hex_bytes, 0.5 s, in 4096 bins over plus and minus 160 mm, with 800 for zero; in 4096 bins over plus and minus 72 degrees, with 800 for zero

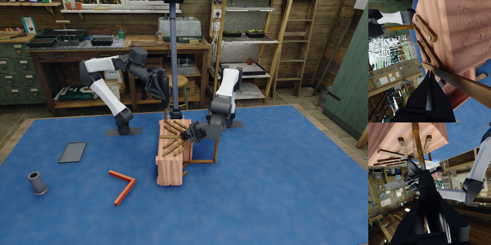R -72 453 892, 83 32 -45, 48 0 88, 35. L 6 571 775, -88 46 15, 37 84 -40, 3. Camera 744, 1 55 83, 100 -2 0

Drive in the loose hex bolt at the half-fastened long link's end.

7E88027F07FF7F87FFAB6800800800800800800F2B
